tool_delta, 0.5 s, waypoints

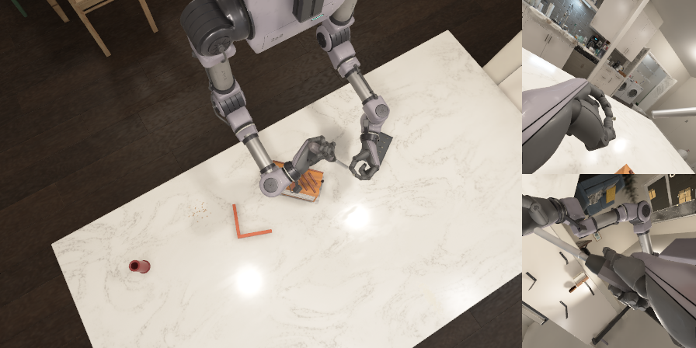R 227 961 355, 88 -45 -13, 15 1 99, 0, tips 63 97 79, 21 36 79, 5 30 64, -10 29 62, -28 42 72. L 314 1166 341, -72 24 -65, -65 9 76, 0, tips 16 -41 107, 21 -52 109, 5 -44 68, -12 -41 60, -27 -38 55. Base. Camera 1358, 0 96 29, 100 0 0

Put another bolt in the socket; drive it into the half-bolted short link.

R541511516502509489500t502498502i500500496m500501496r500501497l500501499 L506502500531514502500t501498499i500504498m500500500r500500500l500500499
